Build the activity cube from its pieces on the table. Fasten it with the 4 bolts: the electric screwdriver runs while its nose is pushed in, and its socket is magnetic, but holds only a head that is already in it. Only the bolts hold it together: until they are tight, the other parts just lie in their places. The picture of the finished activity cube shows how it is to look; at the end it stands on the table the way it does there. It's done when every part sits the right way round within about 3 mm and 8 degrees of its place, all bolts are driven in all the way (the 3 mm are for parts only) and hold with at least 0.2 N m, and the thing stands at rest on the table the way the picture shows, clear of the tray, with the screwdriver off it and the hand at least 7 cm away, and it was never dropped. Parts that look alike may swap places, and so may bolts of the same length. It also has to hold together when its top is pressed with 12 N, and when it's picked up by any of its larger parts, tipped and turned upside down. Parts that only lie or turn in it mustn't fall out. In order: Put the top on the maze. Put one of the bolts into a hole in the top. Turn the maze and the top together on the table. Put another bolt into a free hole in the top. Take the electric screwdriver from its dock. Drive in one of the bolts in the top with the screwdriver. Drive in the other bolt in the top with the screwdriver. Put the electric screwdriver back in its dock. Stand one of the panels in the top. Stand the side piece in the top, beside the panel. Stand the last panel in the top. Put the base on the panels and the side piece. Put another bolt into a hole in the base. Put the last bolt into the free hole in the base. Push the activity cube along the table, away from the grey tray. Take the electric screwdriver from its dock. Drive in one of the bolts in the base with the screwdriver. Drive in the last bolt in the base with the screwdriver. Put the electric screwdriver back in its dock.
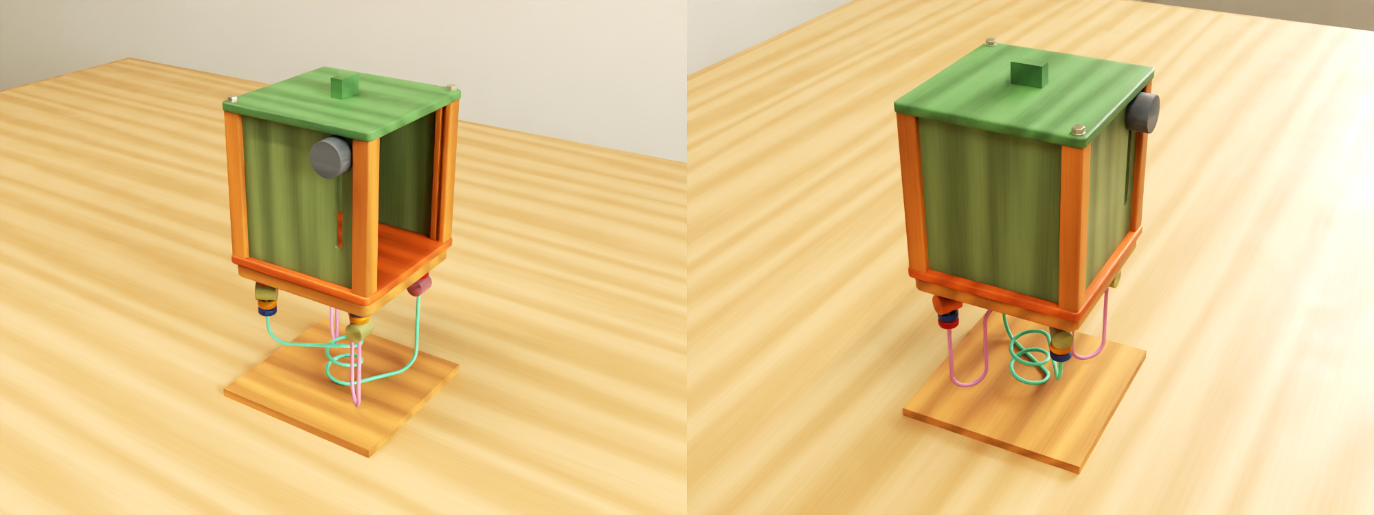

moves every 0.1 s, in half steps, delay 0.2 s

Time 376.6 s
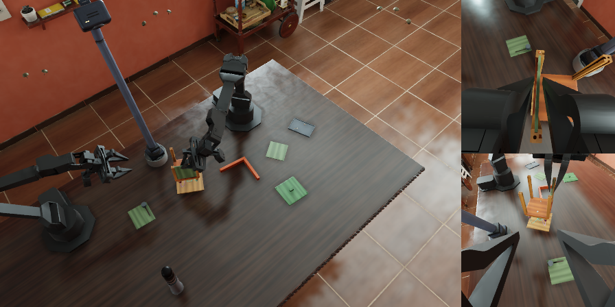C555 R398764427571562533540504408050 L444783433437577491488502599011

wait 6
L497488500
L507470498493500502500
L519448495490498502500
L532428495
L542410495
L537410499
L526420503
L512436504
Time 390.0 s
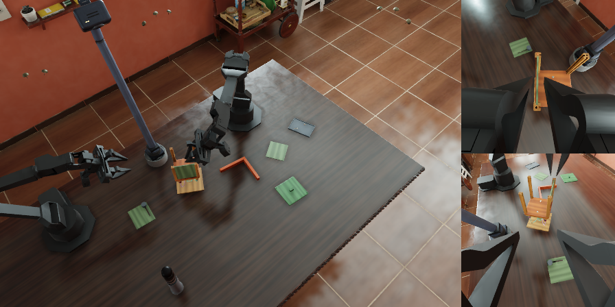C555 R397762426571562533540503409050 L449773434439579491493507600015

R467428484 L472462500469540478500
R474442484 L473462501469540478503
R486456489502500494500 L472460500468540479500
L472460500469538478503
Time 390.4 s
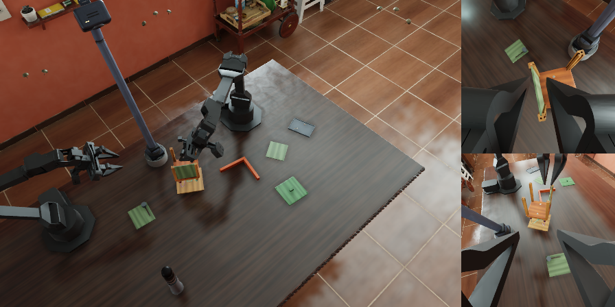C555 R391753424571561534541503409050 L444771435448585492519520596024

L471460497469538478500
L470462496469538478500
L468464492468538479500
R501476498 L468468489468538479505
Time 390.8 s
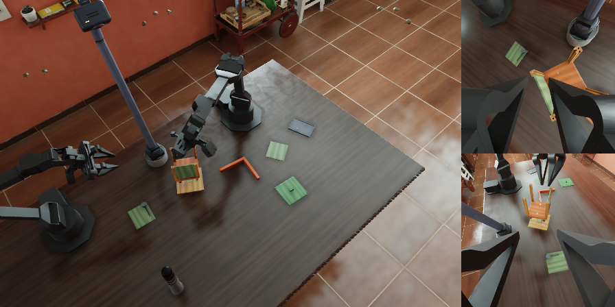C555 R390751423571562534541503409050 L440768435457590490542530586027

L464474487469538478500
L461478484469538478500
L457486480469538478500
L453492475468538479500
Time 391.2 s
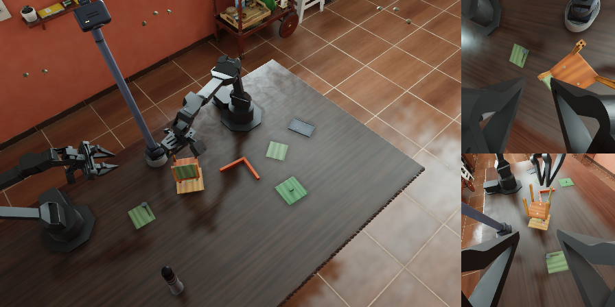C555 R390751423571562534541503409050 L436766434466593484562534570032

L451502471469538481500
L448508469469536481505
L445516466471536482500
L441524465471538482500
